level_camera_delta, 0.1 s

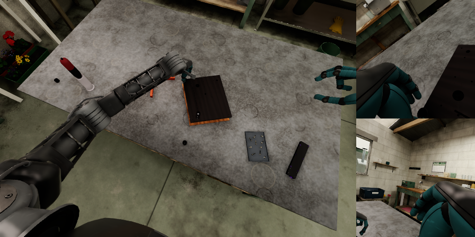R 429 384 249, -58 71 40, -10 -55 83, 38, tips 15 20 124, 24 73 125, 7 74 125, -10 40 66. L 40 650 488, 0 100 0, -39 0 -92, 32, tips 16 -23 125, 23 -70 125, 7 -70 125, -10 -40 66. Base. Camera 736, 0 93 36, 100 0 0

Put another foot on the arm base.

R500500500500500500499t500500500i500501500m500500500r500500500 L502478500500500500501t500500500i500500500m500500500r500500500
